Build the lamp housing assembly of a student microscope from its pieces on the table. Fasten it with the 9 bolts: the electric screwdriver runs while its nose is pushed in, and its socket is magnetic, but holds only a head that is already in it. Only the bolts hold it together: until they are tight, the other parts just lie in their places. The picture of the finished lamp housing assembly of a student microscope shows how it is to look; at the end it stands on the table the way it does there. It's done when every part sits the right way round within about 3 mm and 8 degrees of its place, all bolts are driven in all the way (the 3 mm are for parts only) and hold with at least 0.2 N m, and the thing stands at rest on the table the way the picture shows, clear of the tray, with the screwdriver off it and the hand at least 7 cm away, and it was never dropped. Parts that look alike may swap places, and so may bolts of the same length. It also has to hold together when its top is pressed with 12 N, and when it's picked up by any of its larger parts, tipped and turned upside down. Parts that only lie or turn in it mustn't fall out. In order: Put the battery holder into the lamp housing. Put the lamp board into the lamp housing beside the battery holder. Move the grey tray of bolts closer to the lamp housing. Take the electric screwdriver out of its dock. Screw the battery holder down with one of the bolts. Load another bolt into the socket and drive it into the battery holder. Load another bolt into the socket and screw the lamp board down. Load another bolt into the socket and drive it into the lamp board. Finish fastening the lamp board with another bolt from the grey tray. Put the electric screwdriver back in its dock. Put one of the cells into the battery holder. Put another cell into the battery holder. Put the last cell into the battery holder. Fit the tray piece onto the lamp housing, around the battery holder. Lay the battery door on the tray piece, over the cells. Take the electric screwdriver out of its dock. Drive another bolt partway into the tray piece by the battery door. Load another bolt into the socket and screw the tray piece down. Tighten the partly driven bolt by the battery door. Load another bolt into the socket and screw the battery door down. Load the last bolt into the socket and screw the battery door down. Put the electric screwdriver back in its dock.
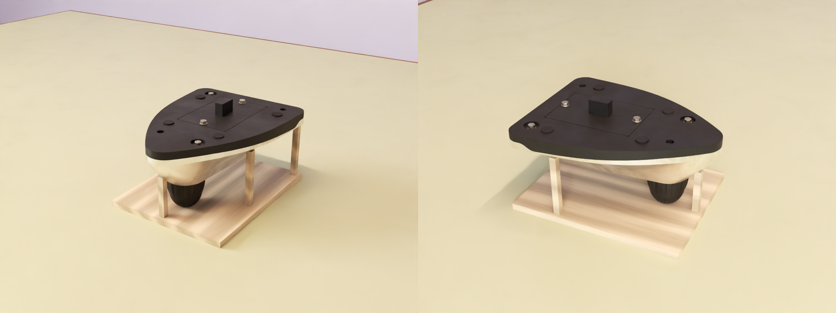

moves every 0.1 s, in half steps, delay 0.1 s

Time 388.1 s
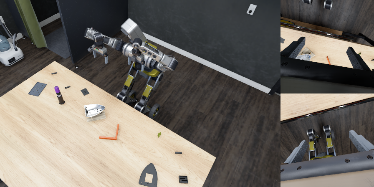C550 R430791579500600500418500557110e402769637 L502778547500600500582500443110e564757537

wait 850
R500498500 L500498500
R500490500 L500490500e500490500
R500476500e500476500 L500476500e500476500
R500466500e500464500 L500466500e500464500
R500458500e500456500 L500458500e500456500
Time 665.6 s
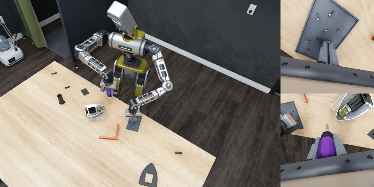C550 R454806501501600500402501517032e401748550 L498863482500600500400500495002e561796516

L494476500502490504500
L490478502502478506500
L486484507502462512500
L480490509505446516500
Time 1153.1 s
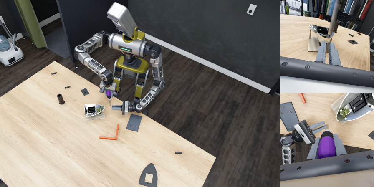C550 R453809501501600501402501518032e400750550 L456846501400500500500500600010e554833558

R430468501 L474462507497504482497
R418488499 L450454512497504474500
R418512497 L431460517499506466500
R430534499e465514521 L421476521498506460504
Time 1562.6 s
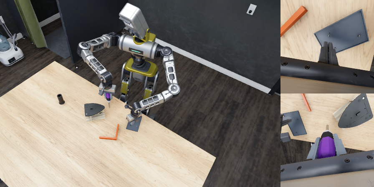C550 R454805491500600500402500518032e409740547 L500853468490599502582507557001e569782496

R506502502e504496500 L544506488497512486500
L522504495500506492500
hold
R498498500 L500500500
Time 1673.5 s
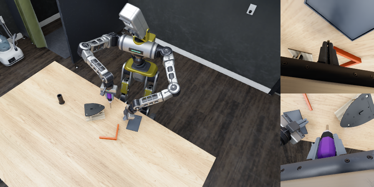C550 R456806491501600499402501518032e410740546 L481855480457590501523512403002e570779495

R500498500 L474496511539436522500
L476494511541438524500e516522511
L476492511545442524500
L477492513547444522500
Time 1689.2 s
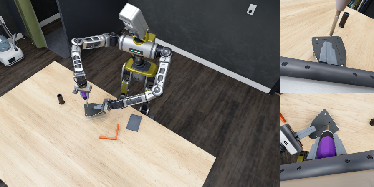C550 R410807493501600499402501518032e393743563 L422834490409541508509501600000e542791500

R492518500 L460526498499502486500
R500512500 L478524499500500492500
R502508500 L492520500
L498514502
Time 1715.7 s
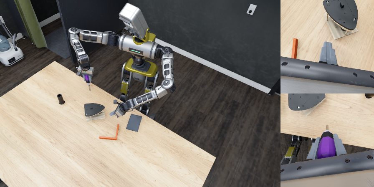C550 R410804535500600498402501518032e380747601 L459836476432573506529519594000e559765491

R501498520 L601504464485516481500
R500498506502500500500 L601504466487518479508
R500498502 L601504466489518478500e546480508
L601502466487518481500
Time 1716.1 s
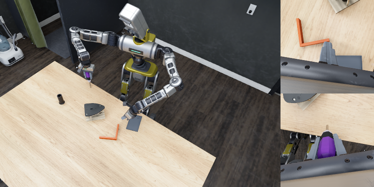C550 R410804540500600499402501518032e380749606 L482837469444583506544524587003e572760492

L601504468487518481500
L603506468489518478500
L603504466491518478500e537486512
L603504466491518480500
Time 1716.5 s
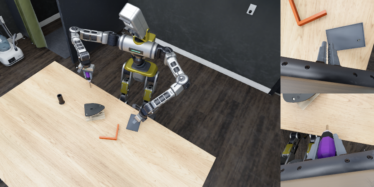C550 R410804541501600500402501518032e380749606 L501838462457590505557524578006e582757494

L603504466491518480500
L605504466491518478500e526492511
L603504466493518478500
L601504466493520478500
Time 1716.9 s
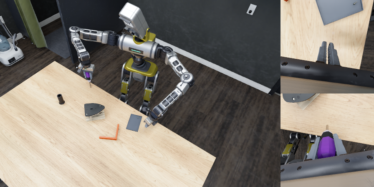C550 R410804541501600500402501518032e380748606 L528839454474596503573518566006e589755497

L601504466495520480500
L601502466495520480500e512494507
L593502470495518480500
L581500475495516482500e512508507
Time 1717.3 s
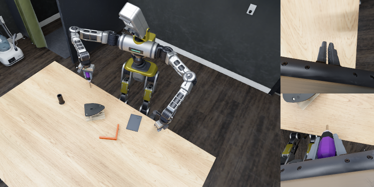C550 R410804541501600500402501518032e380748606 L550839446489599502584508554006e594755499

Re502498500 L561500481497510486500
L539500486500506492500e504508502
L520500491500504496500
hold
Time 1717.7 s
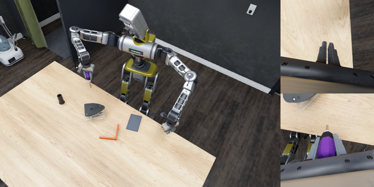C550 R410804540500600500402501518032e380748606 L564839442499600500589501546006e595756501

hold
hold
hold
hold
B500500498
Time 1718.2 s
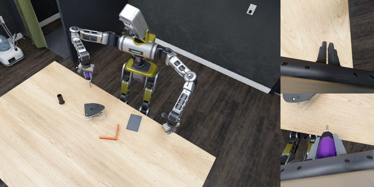C550 R410804541501600500402501518032e380748606 L565840442500600500589500545006e595756500

R498498504500502500500 L492498498 B500500492
R493498512500504500500 L480498495500504500500 B500500482
R487498523500506500500 L466500491500506500500 B500500473
R487498529500508500500 L460500490500508500500 B500500464
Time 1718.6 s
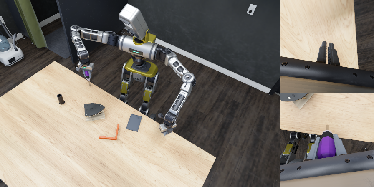C550 R408804544500600500402500522032e380749611 L559839440500600500591500542006e591756497

R489498528500508500500 L458500490500508500500 B500500456
R489498526500506500500 L458500492500508500500 B500500449
R491498526500506500500 L462500494500506500500 B500500442
R495498526500506500500 L464500496498506500500 B500500436
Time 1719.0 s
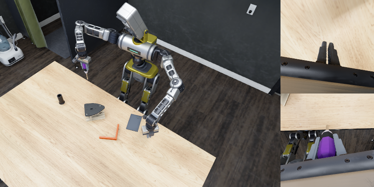C550 R399804568500600499409501542032e385752635 L524840433500600501598500521006e570757485

R497498524500506500500 L466498499498506500500 B500500431
R497498520500506500500 L472498501500506500500 B500500427
R499498516 L476500503500504500500 B500500424
R501498514500504500500 L482502503500502500500 B500500422
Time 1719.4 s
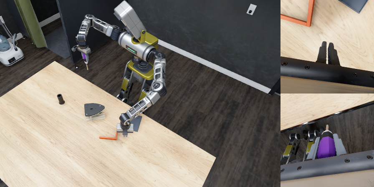C550 R395804594500600499421501562032e399755666 L486839434500600500600500498006e539758475

R500498510 L486500505500502500500 B500500421
R500498506 L492500502 B500500421
R502498502 L496500500 B500500422
L502500500 B500500424
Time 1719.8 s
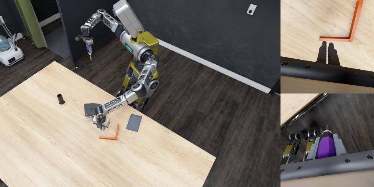C550 R399804624500600499440501580032e421757693 L445840446501600500596500473006e507759473

R500498496 L506498498 B500500427
R498498490502498500500 L512498494 B500500432
R493498486502496500500 L515500487500496500500 B500500438
R491498484500496500500 L521502483500494500500 B500500444
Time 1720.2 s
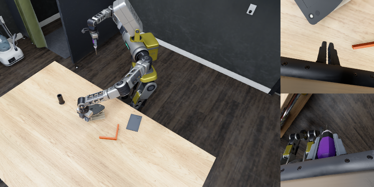C550 R409804650500600500461500592032e444756710 L411839466501600500587500450006e480759476

R491498482500496500500 L523500481500494502500e521490487 B500500451
R489498480500494500500e478486489 L525500479500494502500 B500500458
R487498477500494500500 L529502475500494500500 B500500466
R485498477500494500500 L531502473500494498500 B500500475
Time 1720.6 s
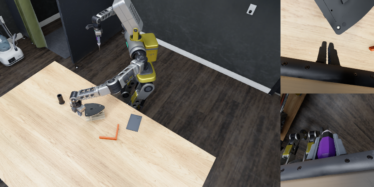C550 R415804660500600499471501596032e458753717 L398840477500600500581500442006e466758479

R483496475500492500500 L531498471500492500500e527488481 B500500485
R483498473500492500500 L533500469500492500500 B500500494
R485498473500492500500 L533500469500494500500
R487498479500494500500 L525502475500494500500
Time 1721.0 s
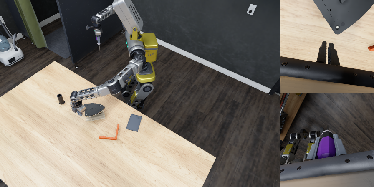C550 R414804658500600500469500595032e458749716 L401840475501600500582500443006e466756477

R492498488 L513498487
L506498496
hold
R500498498500498500500 L502500500
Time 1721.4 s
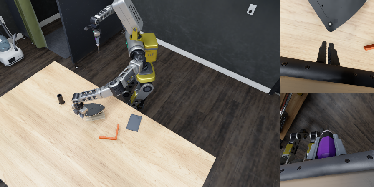C550 R412804656500600500467500595032e454748714 L403839472500600500583500445006e470756475

hold
hold
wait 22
L502506500
L504514500
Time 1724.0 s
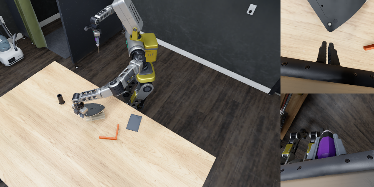C550 R412804656500600500467500594032e454748714 L404839472500600500583500445006e470756475

L506522500500498500500
L506526500
L506526500
L504522500
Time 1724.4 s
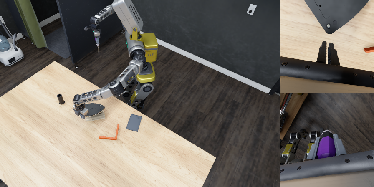C550 R412804656500600500467500594032e454748714 L405844472500600500584500446006e470758475

L504514500
hold
L500500500500498500500
hold
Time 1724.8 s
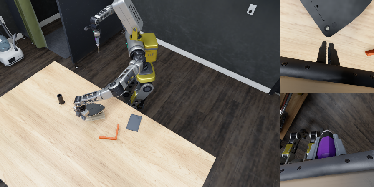C550 R412804656500600500467500594032e454748714 L405847472500600500584500446006e470760475

hold
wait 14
L500506500
L500516500
L500528500
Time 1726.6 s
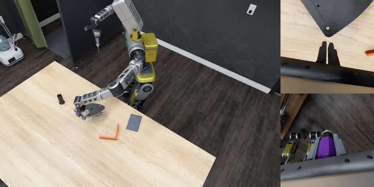C550 R412804656500600500467500594032e454748714 L405847472500600500584500446006e469760475

L502542500
L502546498
L500538498
L500524500
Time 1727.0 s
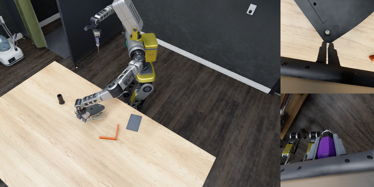C550 R412804656500600500467500594032e454748714 L406856472501600500584500446006e467764477

hold
hold
hold
hold
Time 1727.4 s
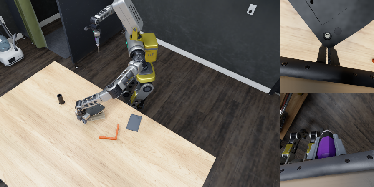C550 R412804656500600500467500594032e454748714 L406859472500600500584500446006e467766477

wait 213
L500496500
L500488500
L500474498e504480496
L500458498
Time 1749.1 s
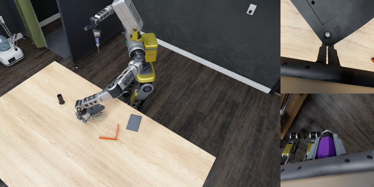C550 R412804656500600500467500594032e454748714 L405857472500600500584500446006e467765477

L502446500
L502438500502500500500
L506428500508494502500
L514424501516486501505
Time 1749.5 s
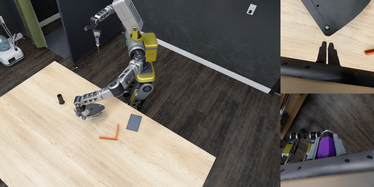C550 R412804656500600500467501594032e454747714 L406844472500600501585501447006e470759475

L526430505526478503500
L534442509538470502500
L542462506546464500500
L546484504552462498505
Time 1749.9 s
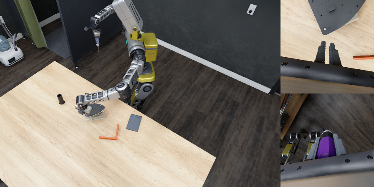C550 R412804656500600500467501594032e454747714 L412830473495597524593513466011e481755469

L548504502556460496500
L548522500556462492500
L546540498554466488500
L542558496550470488504
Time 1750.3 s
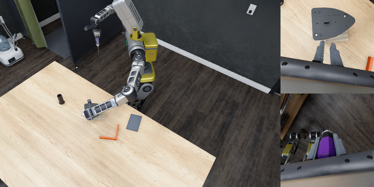C550 R412804656500600500467501594032e454747714 L423832474487580559599515501016e491760466

L534568499544476488500
L528572503534482489500e471572519
L517564513524490493500
L509552524514494495500
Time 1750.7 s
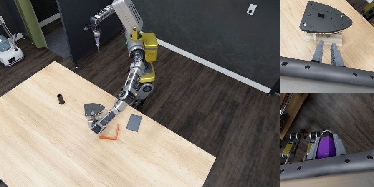C550 R412804656500600500467500594032e454747714 L430847474482561577598503520020e487773469

L499536530506496498500e502530508
L495522532502498498500
L495514526
L495506516e508508500
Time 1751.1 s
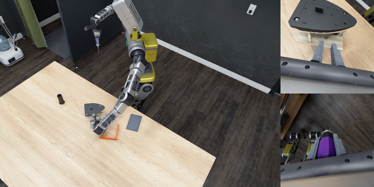C550 R412804656500600500467500594032e454747714 L430854481481557580597500523020e486780472

L498504508
L500502502
hold
hold
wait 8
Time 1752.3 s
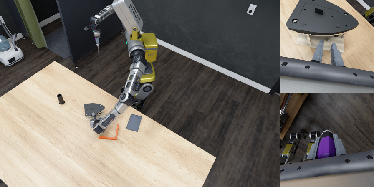C550 R412804656500600500467500594032e454747714 L429855482481557580597500523020e487781472

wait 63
L500502504
L498504508
L499508512
L497512520e508512502
L497512524
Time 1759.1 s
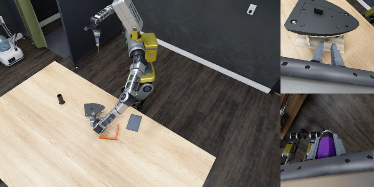C550 R412804656500600500467500594032e454747714 L429856484481557580597500523020e488781472

L497512522
L497512518
L495512514e502514504
L497510512
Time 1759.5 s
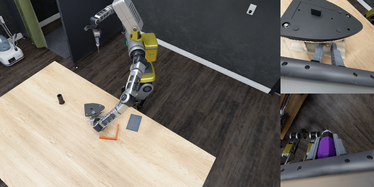C550 R412804656500600500467500594032e454748714 L428859489481557580597500523020e489783472

L499508512
L496506510
L498506506e504512504
L500506504
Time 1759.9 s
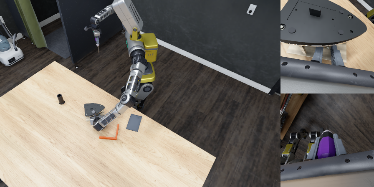C550 R412804656500600500467500594032e454748714 L427860491481557580597501523020e489785473

hold
hold
hold
hold
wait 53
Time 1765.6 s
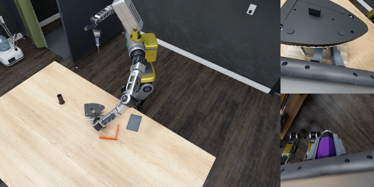C550 R412804656500600500467500594032e454748714 L427861492481557580597500523020e490787473

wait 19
L500504498
hold
hold
L502506498500500500497
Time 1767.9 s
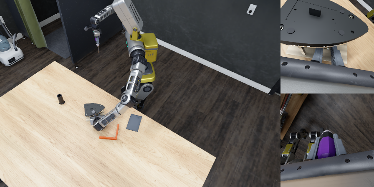C550 R412804656500600500467500594032e454748714 L427861492481557580597500523020e489787473

hold
L502506500498500500497
hold
L502506500498500500497
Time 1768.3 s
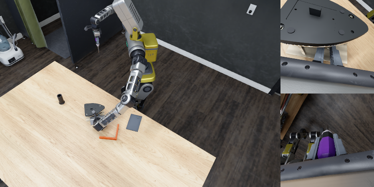C550 R412804656500600500467500594032e454748714 L427861492481556580597501523015e489787473

hold
L502506500498502498497
hold
hold
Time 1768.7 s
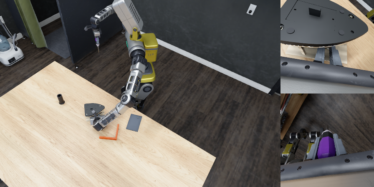C550 R412804656500600500467500594032e454748714 L427861492481557580597500523013e489787473

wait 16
L502504498
hold
L502500498
L502498494
L502494490
L501490488
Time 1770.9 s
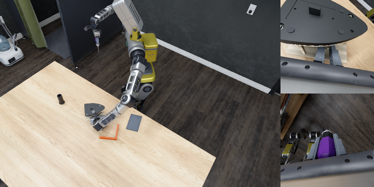C550 R412804656500600500467500594032e454748714 L427861491482557580598500522013e490787473

L505488482
L507490472
L507492466
L508494464
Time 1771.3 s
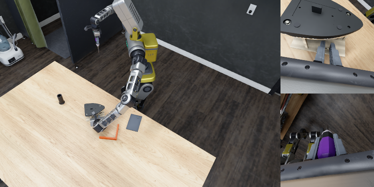C550 R412804656500600500467500594032e454748714 L428858486482558580597500522013e490786473

L508496462
L508496460
L507496468
L507498480
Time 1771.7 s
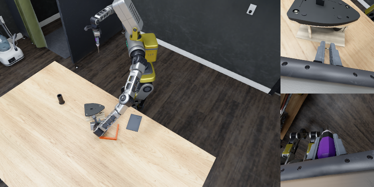C550 R412804656500600500467500594032e454748714 L430857477482557580597500522013e486787474

L504500490
hold
hold
hold
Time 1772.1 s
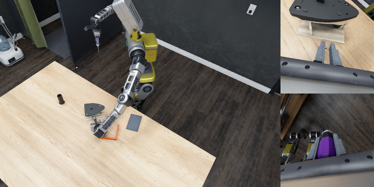C550 R412804656500600500467500594032e454748714 L431857475482557580598500522013e484788475

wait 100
L504494502496500500500
L510488506490500498500
L520484511482500497500
L527482517476500495500
